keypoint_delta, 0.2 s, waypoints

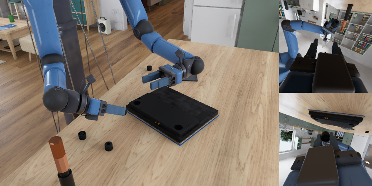R -90 501 701, 83 46 33, -51 37 78, 28. L 22 450 810, -87 5 -49, 49 -2 -87, 50. Base. Camera 638, -2 52 85, 100 4 0

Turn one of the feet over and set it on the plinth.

R524502524496465541526438501 L495502497501491499500488499 B500500500
